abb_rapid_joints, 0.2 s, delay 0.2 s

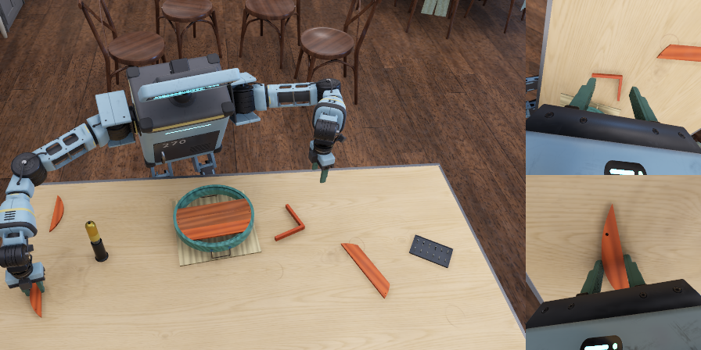R joints 97 75 -85 66 -89 73 -8, 461 -644 12, 0 0 -100, 3 100 0, 37. L joints 140 72 -97 106 100 -101 -56, 455 415 246, 0 0 -100, 100 0 0, 61. Torso joints 378. Base. Camera 1538 -233 1495, -65 26 -71, 34 94 3
T_ROB_R: MoveAbsJ [97.1,75.0,-84.6,66.0,-88.6,73.2,-8.0], vmax, fine, tool0;
T_ROB_R: g_MoveTo 36.7;
T_ROB_L: MoveAbsJ [140.4,72.4,-97.3,106.3,99.7,-100.8,-55.6], vmax, fine, tool0;
T_ROB_L: g_MoveTo 60.8;
Set_torso [378.1];
Set_base [0.0,0.0,0.0];

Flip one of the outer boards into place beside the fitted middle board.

T_ROB_R: MoveAbsJ [97.7,75.4,-84.3,66.7,-88.9,74.2,-7.8], vmax, fine, tool0;
T_ROB_R: g_MoveTo 24.8;
T_ROB_L: g_MoveTo 51.8;
